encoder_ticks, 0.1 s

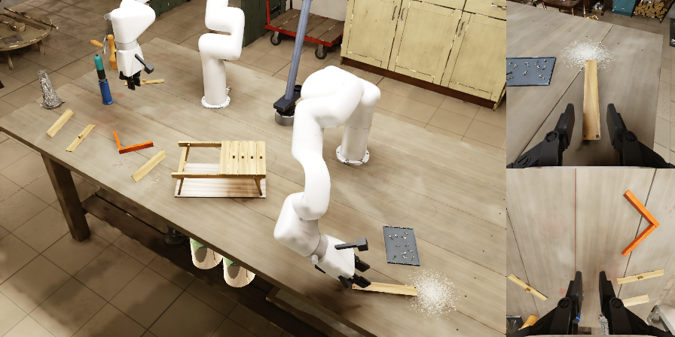R joints 20 -31 -42 143 -23 63 -101, 370 -480 200, 0 0 -100, 100 7 0, 24. L joints 10 56 -29 80 -30 69 122, 602 601 66, -37 73 -57, 90 44 0, 46. Camera 1419 793 1126, -63 -42 -65, -56 83 0
2279,1696,1573,3677,1788,2762,904,24,2167,2681,1717,2954,1701,2838,3434,46

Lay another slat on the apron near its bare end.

2279,1696,1573,3677,1788,2762,904,24,2164,2692,1717,2950,1702,2834,3439,46
